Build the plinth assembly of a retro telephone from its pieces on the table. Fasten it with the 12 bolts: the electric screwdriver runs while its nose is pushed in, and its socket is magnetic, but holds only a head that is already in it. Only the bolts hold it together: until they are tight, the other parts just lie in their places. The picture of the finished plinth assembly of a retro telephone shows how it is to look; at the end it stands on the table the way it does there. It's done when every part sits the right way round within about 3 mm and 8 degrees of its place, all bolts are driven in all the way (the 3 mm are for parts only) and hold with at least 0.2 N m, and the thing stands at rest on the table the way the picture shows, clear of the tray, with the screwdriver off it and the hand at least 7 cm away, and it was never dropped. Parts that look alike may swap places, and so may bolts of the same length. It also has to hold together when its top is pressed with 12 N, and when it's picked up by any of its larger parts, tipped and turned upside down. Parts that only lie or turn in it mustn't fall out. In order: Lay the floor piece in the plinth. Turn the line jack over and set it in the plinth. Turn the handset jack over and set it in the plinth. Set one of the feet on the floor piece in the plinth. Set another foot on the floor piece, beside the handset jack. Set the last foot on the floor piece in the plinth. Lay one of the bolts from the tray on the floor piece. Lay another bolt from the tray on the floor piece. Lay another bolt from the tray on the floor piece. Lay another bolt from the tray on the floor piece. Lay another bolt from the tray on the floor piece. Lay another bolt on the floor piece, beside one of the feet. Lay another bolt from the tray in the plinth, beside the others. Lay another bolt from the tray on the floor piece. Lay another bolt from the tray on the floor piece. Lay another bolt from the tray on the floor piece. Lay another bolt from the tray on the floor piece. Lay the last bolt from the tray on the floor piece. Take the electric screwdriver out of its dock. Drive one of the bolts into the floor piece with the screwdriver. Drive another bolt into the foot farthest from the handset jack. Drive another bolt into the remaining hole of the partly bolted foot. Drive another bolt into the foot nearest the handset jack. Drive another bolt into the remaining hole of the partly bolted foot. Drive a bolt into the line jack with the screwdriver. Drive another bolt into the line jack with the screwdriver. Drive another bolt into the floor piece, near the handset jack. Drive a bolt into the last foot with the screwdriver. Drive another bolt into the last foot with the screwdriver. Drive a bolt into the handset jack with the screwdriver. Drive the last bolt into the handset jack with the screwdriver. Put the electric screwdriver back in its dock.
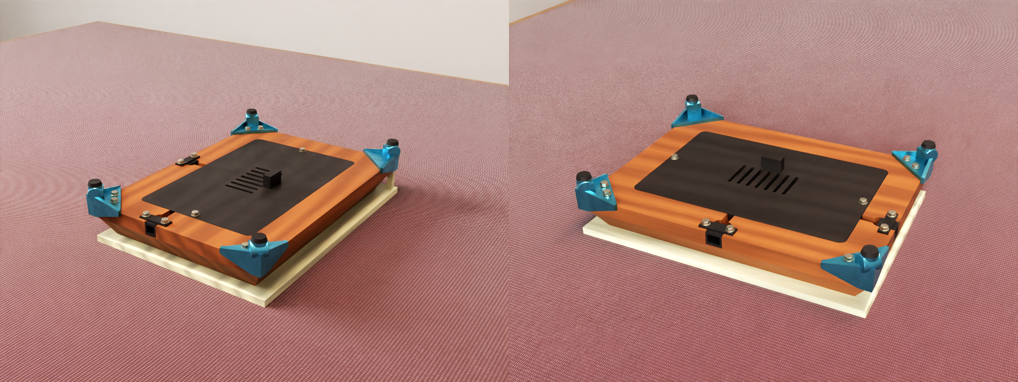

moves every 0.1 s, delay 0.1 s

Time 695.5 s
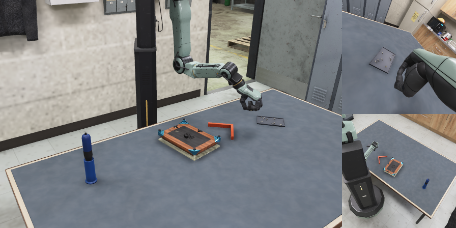C525 R608678647507600504594494466000t522547628i525563630m508552584r486549575e520635713

R469496492500517501500
R469496492500517501500
R470496492499517501500
R470496492499517501500
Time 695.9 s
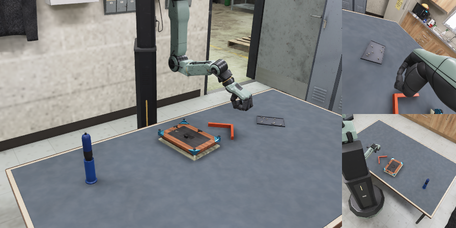C525 R595675643508600502582495442000t522547628i525563630m508552584r486549575e513635721

R469497491500517501500
R469498491500517501500
R469498492500517501500t501501500
R470497492499517501500
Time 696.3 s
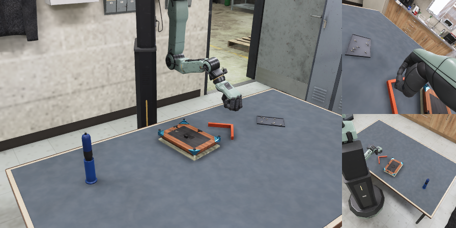C525 R581674639508600500564495423000t522547628i525563630m508552584r486549575e509635728

R470498492499517501500
R470498491500517501500i500499500
R469499491500517501500
R470499491500517501500
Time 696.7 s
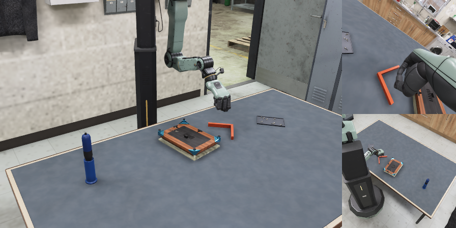C525 R568673635508600498542495410000t523547628i525563630m508552584r486549575e506634735

R470501492500517501500
R471501492499517501500
R471501492499517501500
R470501491500517501500
